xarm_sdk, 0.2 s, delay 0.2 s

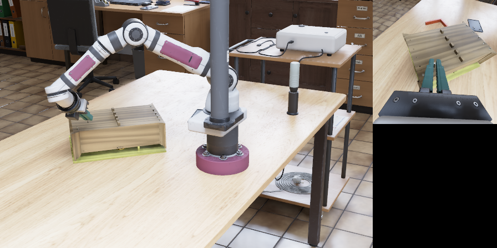R 423 141 900, 23 -77 -60, -96 -29 0, 6. Camera -715 1460 1517, 47 -81 -35, -87 -49 -2
arm.set_servo_cartesian([423.2, 141.4, 900.0, 179.7, -53.2, -72.9])
arm.set_gripper_position(65)

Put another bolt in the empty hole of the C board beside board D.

arm.set_servo_cartesian([433.0, 166.6, 895.9, 180.4, -55.9, -70.4])
arm.set_gripper_position(0)
